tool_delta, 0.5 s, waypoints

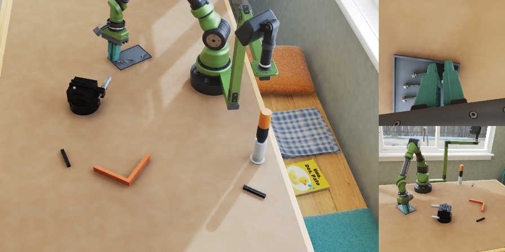R -238 1337 1729, -10 98 -15, -83 0 56, 11. Camera 1354, 3 70 71, 100 -4 0

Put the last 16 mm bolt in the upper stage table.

R501500495501501500489
